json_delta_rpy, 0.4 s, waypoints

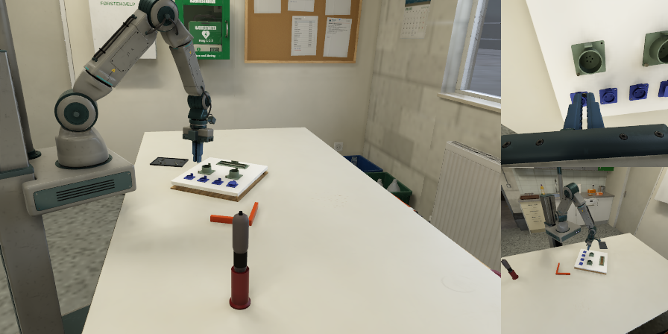R 467 -6 99, -11 -6 -99, 42 -91 1, 6. Base. Camera -253 -1186 569, 60 72 -34, 77 -64 2

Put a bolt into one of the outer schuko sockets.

{"arm": {"position": {"x": -10.0, "y": -83.8, "z": -11.7}, "rotation": {"roll": 7.3, "pitch": -14.6, "yaw": -22.3}, "grip": 0.00}}
